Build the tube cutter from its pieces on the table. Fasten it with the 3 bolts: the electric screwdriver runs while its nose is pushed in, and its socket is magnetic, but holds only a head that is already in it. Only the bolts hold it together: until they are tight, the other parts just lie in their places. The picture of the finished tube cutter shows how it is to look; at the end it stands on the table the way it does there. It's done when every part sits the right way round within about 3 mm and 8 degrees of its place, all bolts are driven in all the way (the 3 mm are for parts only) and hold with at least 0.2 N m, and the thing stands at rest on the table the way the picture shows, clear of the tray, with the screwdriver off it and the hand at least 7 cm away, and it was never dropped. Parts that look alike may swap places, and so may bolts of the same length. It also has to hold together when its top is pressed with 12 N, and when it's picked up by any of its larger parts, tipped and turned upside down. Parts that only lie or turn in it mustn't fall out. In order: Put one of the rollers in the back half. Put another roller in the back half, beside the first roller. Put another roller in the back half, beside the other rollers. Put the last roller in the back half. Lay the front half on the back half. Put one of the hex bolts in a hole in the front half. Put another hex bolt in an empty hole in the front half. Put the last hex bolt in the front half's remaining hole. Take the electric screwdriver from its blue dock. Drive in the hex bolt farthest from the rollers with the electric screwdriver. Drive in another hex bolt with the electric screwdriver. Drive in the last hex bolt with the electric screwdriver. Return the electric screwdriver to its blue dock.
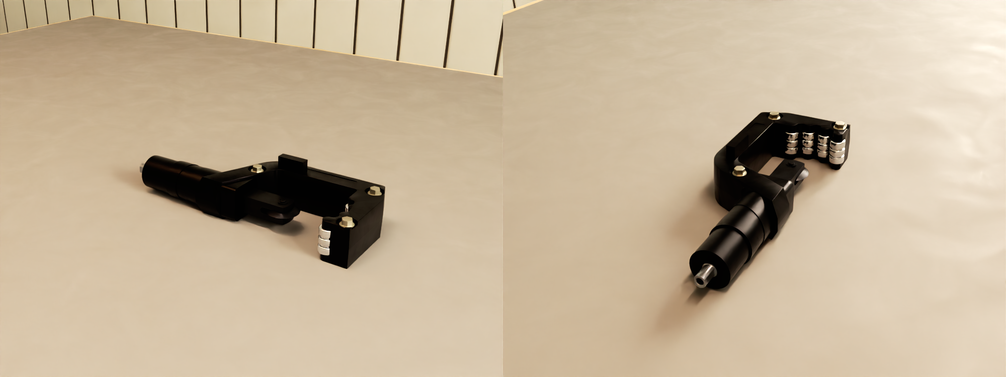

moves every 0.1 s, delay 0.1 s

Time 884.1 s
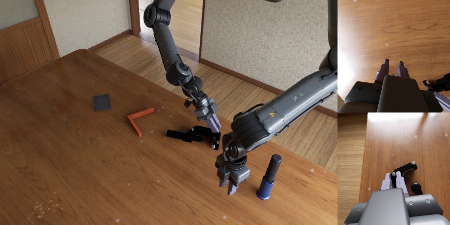C542 R549715463550582473452501413017e484627545 L545700380499600500445499584027e608596400

R500480500 L507474501500524500500
R500478500 L508467503500532500500
R499482499 L509465504500535500500
R499488500 L511466504500535500500
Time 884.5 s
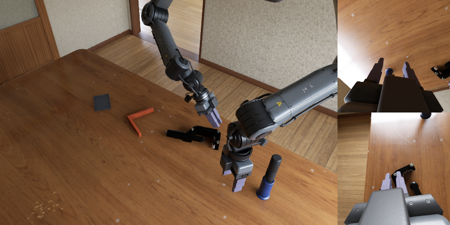C542 R549706463550582473451500413017e481625546 L548687381498600500483500598056e616589396

R500494500 L513469504501536500500e517478489
L516474505501536500500e516473489
R500500500 L519479506500536500500
L523483507500536500500
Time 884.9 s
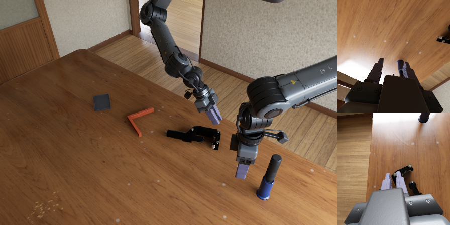C542 R549704463550582473451501413017e481625546 L555674383498600501537500593056e624578391

L527489510500536499500
L531494511500536500500
L533498511500536500500e530488502
L534500511500535500500
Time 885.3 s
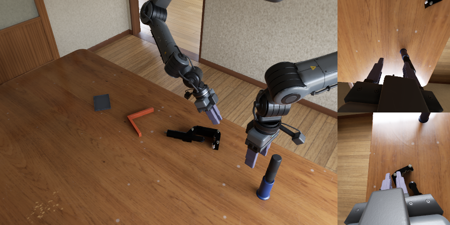C542 R549704463550582473452501413017e481625547 L567670388499600501580500559056e637573392

L530500510501531500500
L527501508501527500500
L519501506500520500500
L513501505500513500500
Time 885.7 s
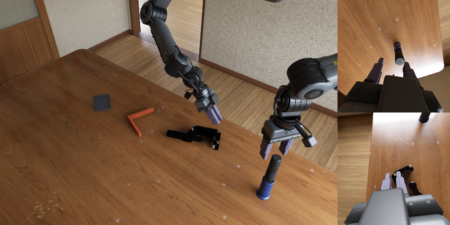C542 R549704463550582473452501413017e481625547 L580670392499600502598500518056e648570394

L506500503500506500500
L502500500
L500500500500500500500
hold
L500500500
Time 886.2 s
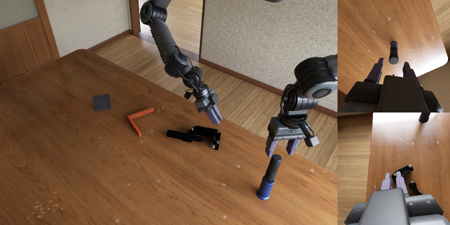C542 R549704463550582473452501413017e481625547 L582670393500600501599500510056e649570394

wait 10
L500503500500500500496
L500511499
L500519499
L500523500500500500506
